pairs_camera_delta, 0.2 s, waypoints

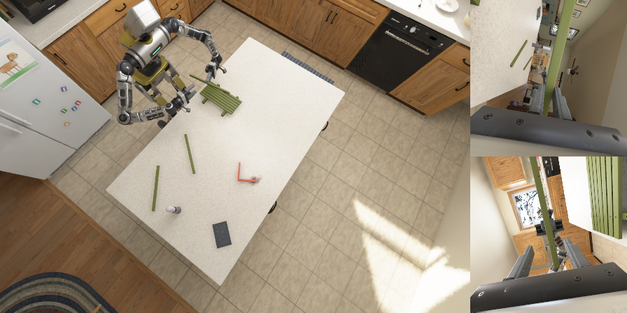R -280 -456 1323, 67 -70 26, -5 30 95, 60. L -189 -518 1349, -29 92 -28, 4 -28 -96, 17. Base. Camera 1364, 4 -30 -95

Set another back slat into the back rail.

R: position x=-15 y=+34 z=-4 rotation rx=-2.9 ry=-5.4 rz=+2.8 grip=+4 | L: position x=+18 y=-5 z=+26 rotation rx=+8.6 ry=+5.6 rz=-1.3 grip=-17 | base forward=+0 left=+0 turn_left=+0.0
